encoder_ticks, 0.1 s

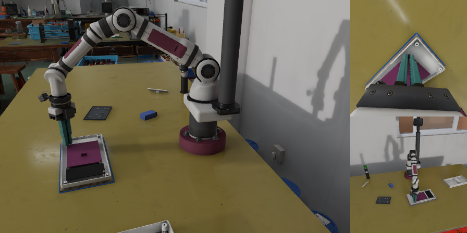R joints 8 53 80 -14 56 -158, 479 -61 797, 0 1 -100, -70 -71 0, 5. Camera 314 918 1303, -20 -89 -41, -97 22 0
2134,2650,2954,1888,2681,249,5

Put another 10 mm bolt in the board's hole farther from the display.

2131,2653,2953,1883,2676,180,0
